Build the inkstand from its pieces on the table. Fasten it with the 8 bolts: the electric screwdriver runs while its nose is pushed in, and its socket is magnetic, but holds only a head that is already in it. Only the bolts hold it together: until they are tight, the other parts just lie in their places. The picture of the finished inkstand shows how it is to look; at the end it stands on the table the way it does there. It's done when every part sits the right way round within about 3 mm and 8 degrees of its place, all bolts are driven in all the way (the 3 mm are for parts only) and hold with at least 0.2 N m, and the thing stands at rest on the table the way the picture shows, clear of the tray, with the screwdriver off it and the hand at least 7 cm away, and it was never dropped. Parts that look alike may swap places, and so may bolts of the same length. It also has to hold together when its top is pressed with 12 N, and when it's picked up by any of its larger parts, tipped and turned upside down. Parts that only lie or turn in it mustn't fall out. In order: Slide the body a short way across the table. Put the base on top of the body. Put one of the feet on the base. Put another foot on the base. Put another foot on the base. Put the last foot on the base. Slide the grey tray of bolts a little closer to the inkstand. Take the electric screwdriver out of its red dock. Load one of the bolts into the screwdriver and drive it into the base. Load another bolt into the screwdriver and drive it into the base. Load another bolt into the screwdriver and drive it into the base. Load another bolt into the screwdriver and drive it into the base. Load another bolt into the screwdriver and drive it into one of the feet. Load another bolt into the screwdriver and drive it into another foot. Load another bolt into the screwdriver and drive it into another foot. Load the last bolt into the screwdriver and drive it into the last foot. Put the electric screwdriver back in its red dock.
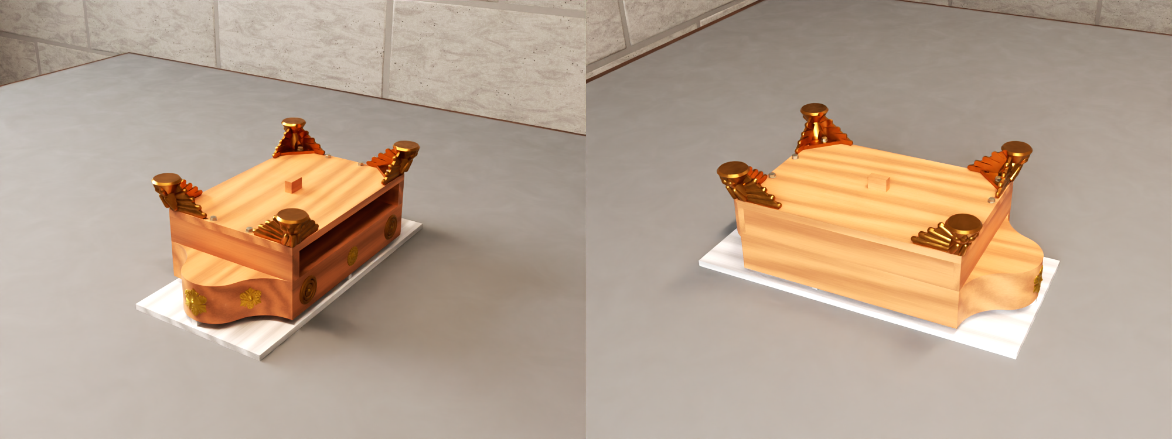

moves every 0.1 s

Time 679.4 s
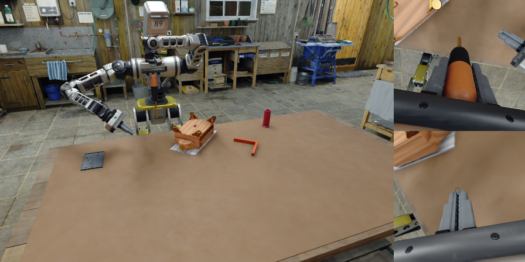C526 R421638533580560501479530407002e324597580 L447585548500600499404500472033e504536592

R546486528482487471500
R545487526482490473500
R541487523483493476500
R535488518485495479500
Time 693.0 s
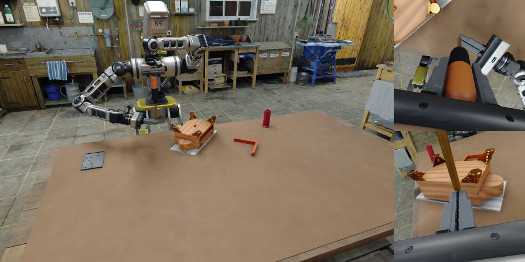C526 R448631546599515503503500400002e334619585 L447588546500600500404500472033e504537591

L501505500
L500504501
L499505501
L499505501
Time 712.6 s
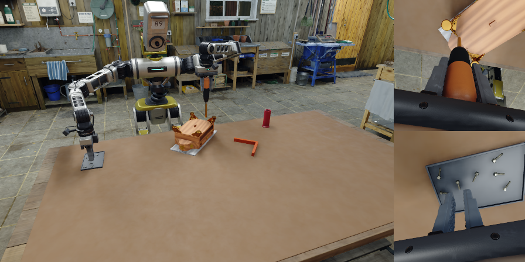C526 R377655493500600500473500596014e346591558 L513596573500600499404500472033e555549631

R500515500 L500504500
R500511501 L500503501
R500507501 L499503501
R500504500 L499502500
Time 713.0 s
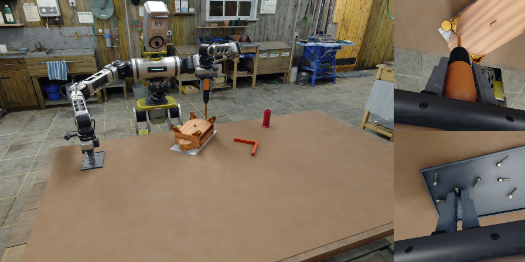C526 R377660493500600500473500596008e347593558 L513597573500600499404500472033e555550631

L499502500
R500500500500500500492 L499504500
L499504499
L500504499
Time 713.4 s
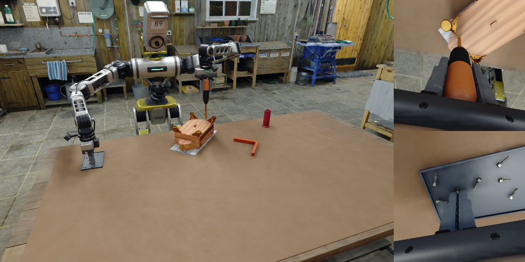C526 R377660493500600500473500596002e347593558 L513598573501600499404501472033e555550630

L501503498
L502503499
L501503501
hold
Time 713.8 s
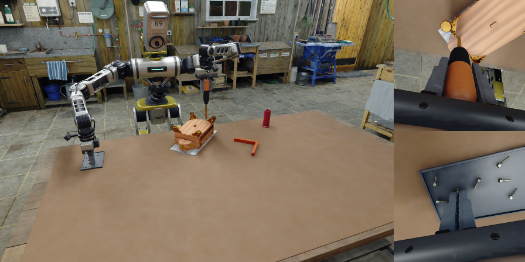C526 R377660493500600500473500596002e347593558 L513598573500600499404500472033e556551631

R500498500 L500503502
R500497499 L499503501
R500495499 L500502500
R501494500 L500498499
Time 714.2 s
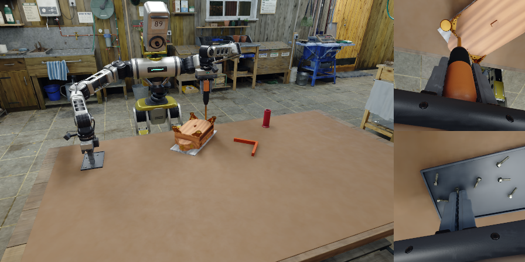C526 R377659493500600500473500596002e347593558 L513599573500600499404500472033e556551631

R500495500
R500497499
hold
hold
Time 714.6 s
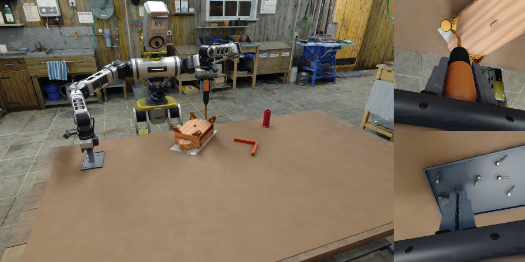C526 R377658493500600500473500596002e347592558 L513599573500600500404500472033e556551631

hold
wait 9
L500502500
L500505500
L500506500
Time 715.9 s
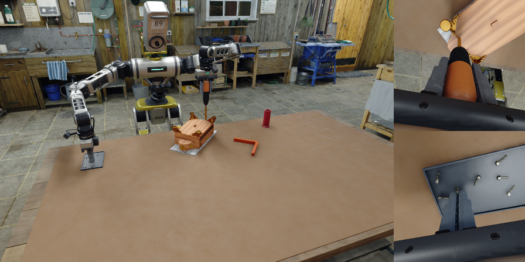C526 R377658493500600500473500596002e347592558 L513600573500600500404500472033e556551631

L500507499
L501507499
hold
L501505500
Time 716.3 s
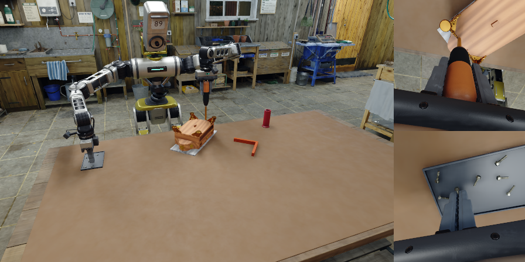C526 R376658493500600500473500596002e347592558 L513601573500600500404500472033e556552631

L500506500
hold
hold
hold
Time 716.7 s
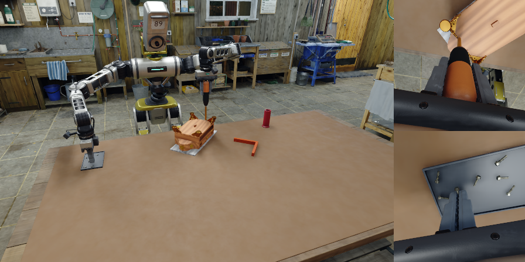C526 R377658493500600500473500596002e347592558 L513601573500600500404500472033e556552631

L501506500
hold
hold
L500506499
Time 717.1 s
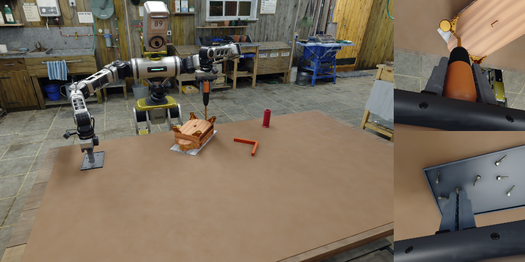C526 R377658493500600500473500596002e347592558 L513601573500600500404500472033e556552631

L500507499
hold
L501506500
hold
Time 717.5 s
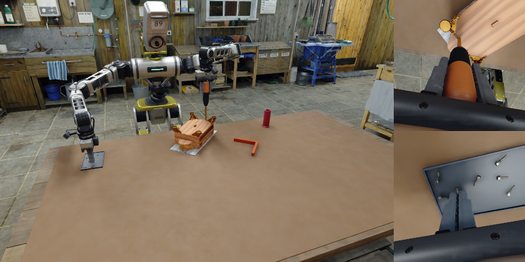C526 R377658493500600500473500596002e347592558 L513601573500600500404500472033e556552630

hold
hold
L501507500
hold
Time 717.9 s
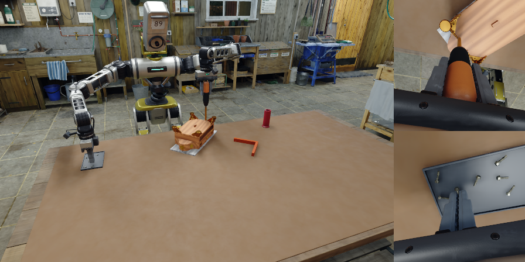C526 R376658493500600500473500596002e347592558 L513601573500600500404500472033e556552631

hold
L500506499
hold
hold
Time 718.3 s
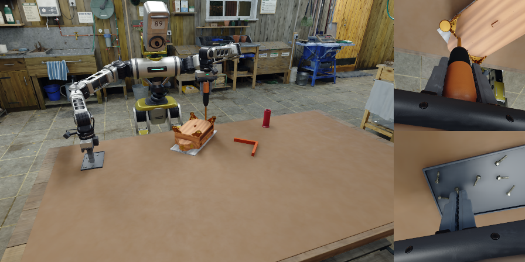C526 R377658493500600500473500596002e347592558 L513601573500600500404500472033e556552630

L501507500
hold
hold
hold
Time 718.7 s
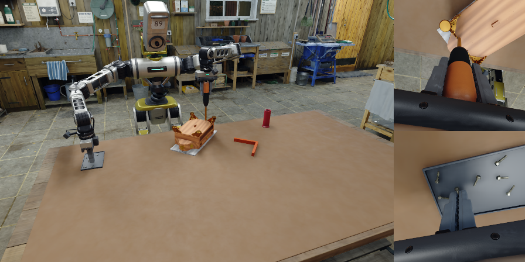C526 R376658493500600500473500596002e347592558 L513601573500600500404500472033e556552631

hold
hold
hold
hold
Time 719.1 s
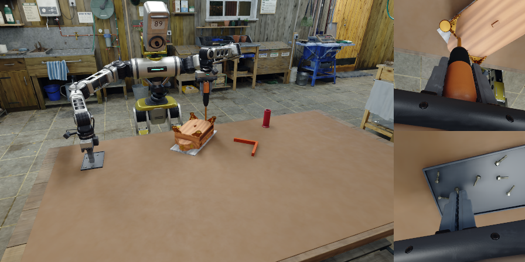C526 R376658493500600500473500596002e347592558 L513602573500600500404500472033e556552631

hold
hold
hold
L500507500
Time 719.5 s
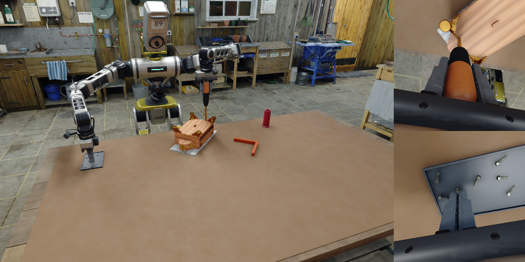C526 R377658493500600500473500596002e347592558 L513602573500600500404500472033e556552631

hold
hold
L501506499
hold
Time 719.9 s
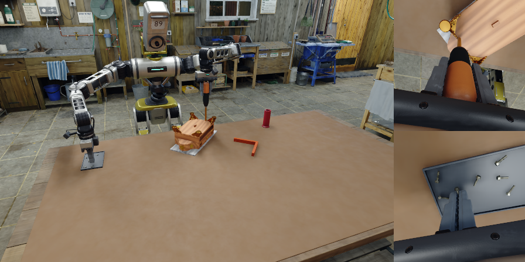C526 R376658493500600500473500596002e347592558 L513602573500600500404500472033e556552631

hold
L500506500
hold
hold
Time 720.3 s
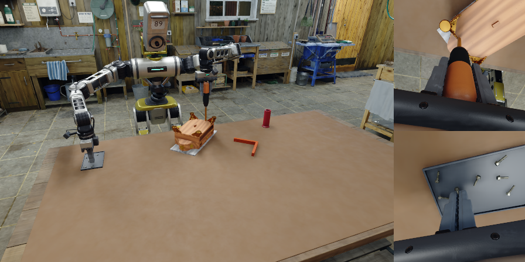C526 R377658493500600500473500596002e347592558 L513602573500600500404500471033e556552631

hold
hold
hold
Le507583474
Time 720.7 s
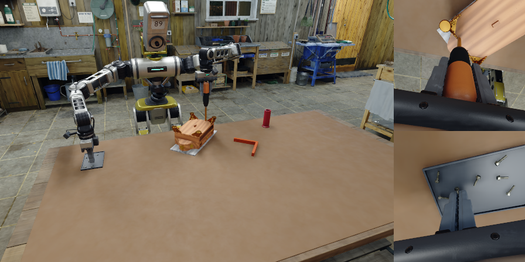C526 R377658493500600500473500596002e347592558 L512602573501600500404501472033e556552631

hold
hold
hold
L503506500
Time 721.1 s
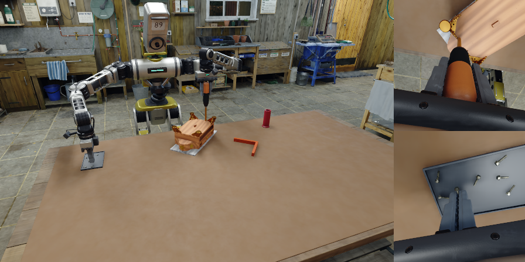C526 R377657493500600500473500596002e347593558 L513602573500600499404500472033e558572624

hold
hold
hold
hold
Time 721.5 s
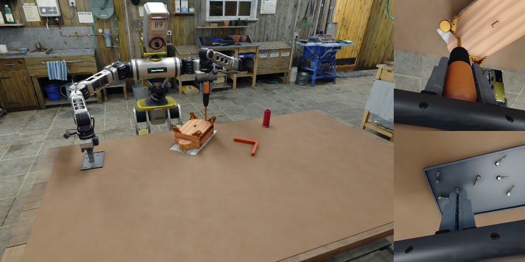C526 R376658493500600500473500596002e347593558 L513602573500600500404500472033e558572624

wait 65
R500499500
R500495500 L501504500
R501491501500499500500 L500501500e501495503
R504486503500496498500 L500494500e500488503
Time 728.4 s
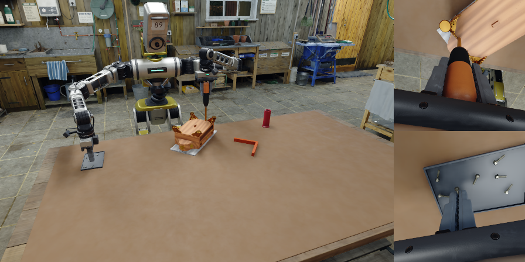C526 R377656493500600500472500596002e346592558 L513602573500600500404500472033e558571624

R507483506499492496500 L500486500e499482503
R512483510499485493500 L500474501e497476503
R517486514498478489500 L498466501e495471501
R523491518497471485500 L491466497e491469496
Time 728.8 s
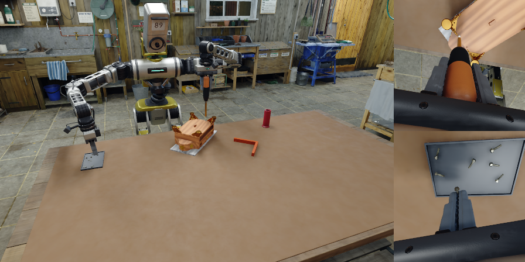C526 R382649497511599499452506588002e341590561 L513592573500600499404500472033e556562625

R526495521495467483500 L482472493e486467491
R528497524492466483500 L470482489e481466487
R528496524490467483500 L461491487e477471480
R529494523488467482500 L454497485
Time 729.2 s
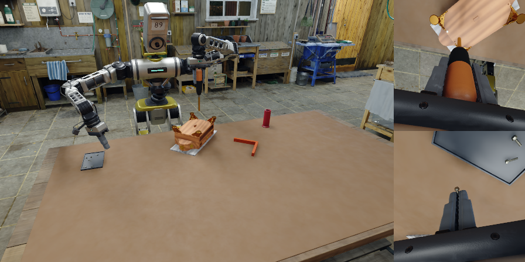C526 R394646507535594499421530553002e334592567 L501584569500600499404500472033e549548619

R530494522486468482500 L452500483
R530493522484469482500 L451500482
R529492522482470482500 L452499481
R528492523479471482500 L453499481e463489473
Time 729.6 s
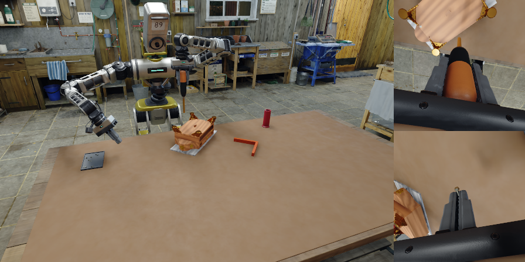C526 R406643516558581500419558503002e329594572 L480584561501600500404500472033e535544605

R527493524477473482500 L454499481
R527493524476474482500 L453499481
R528492523475476482500 L454500482
R528492522473478482500 L457501484
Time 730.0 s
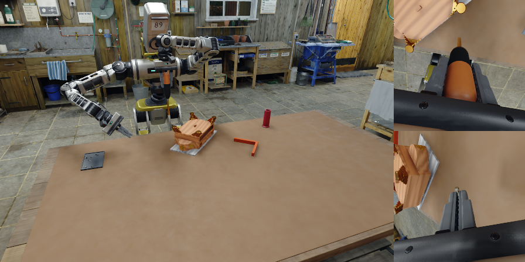C526 R419640526578563501445569453002e326597577 L460584553501600500404500472033e518541595

R528492522471479482500 L463500487
R527492522470481482500 L473500490
R526491522469484482500 L484500493
R526491523467486482500 L494500497
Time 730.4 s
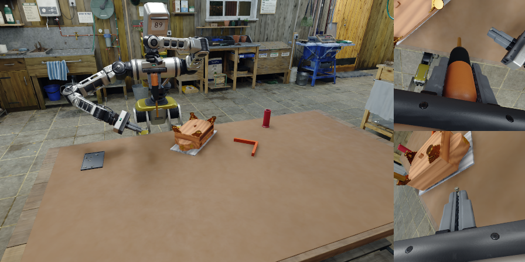C526 R430636536591541501479548415002e325604581 L447585549500600500404500472033e505541590

R527491523468488483500
R527492519471490484500
R526492515475492487500
R522494511482495490500
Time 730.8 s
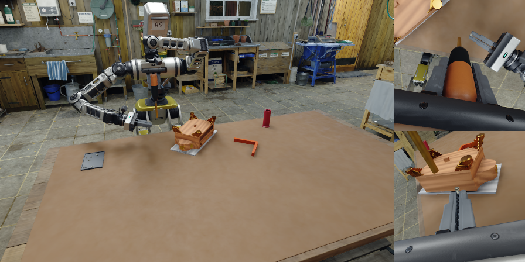C526 R442633544598520502500510401002e330616585 L447585548500600499404500472033e505541590

R518495507489498494500
R512498504
R508499502
R504500501500499500500
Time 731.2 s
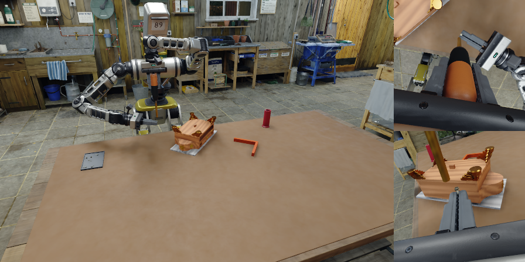C526 R448632546599515503503500400002e333620585 L447585548500600499404500472033e505541590

hold
hold
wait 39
L500499499
L501500498
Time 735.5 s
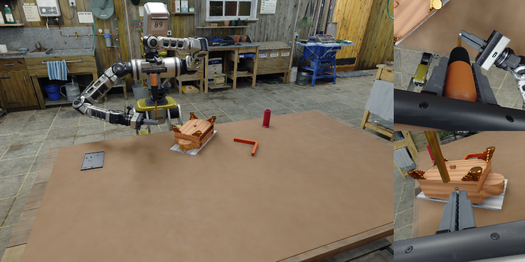C526 R448632546599515503503500400002e334620585 L447585548500600499404500472033e505541590

L501502497
L502503495
L501504495
L500504496
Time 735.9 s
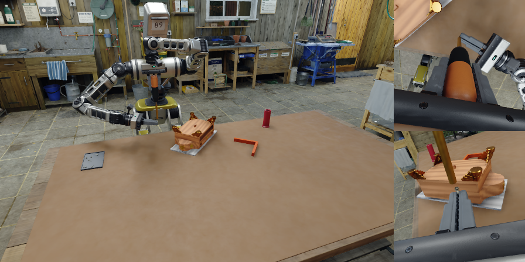C526 R448632546599515503503500400002e334620585 L448586546500600499404500472033e505542589

R500499500 L500505498
L500507499
L500507500
L500506501
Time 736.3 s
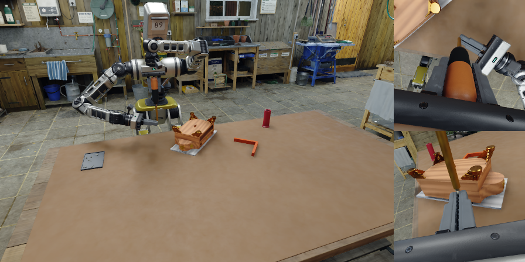C526 R448632546599516503503500400002e334620585 L448589546500600500404500472033e505544589

L500506501
L499506501
hold
L500505500
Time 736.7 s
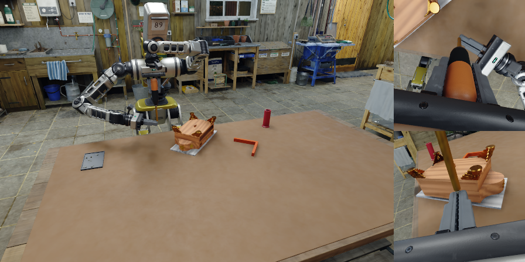C526 R448632546599516503503500400002e334620584 L447590546500600499404500472033e505544589

hold
hold
hold
hold
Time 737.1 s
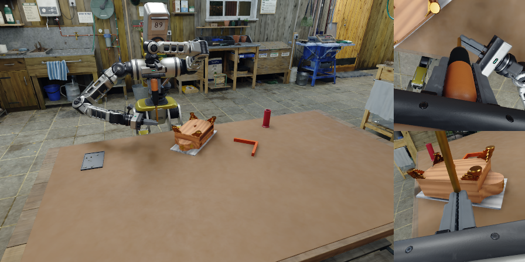C526 R448632546599516503503500400002e334620584 L448590546500600499404500471033e505544588

L499502501
L499501501
L499499500
L500498500
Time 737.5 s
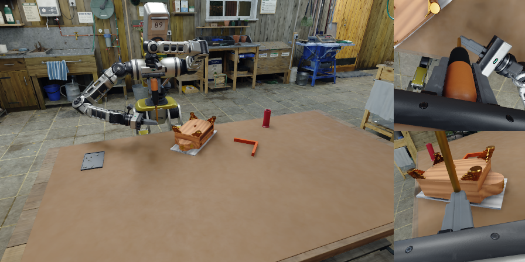C526 R448632546599516503503500400000e333620584 L447590546501600499404500472033e505544589

L500499500
hold
L500500501
hold
